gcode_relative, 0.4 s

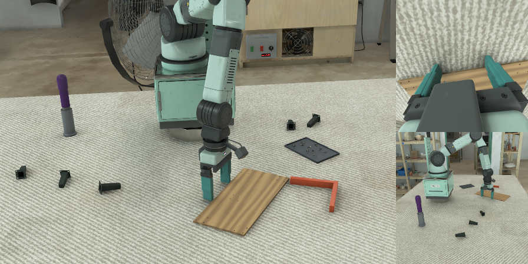R 422 47 17, 0 0 -100, -86 51 0, 94. Camera 1819 -7 840, -91 0 -42, 3 100 -4

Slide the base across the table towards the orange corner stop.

G91 G1 X2.5 Y4.5 Z-0.9
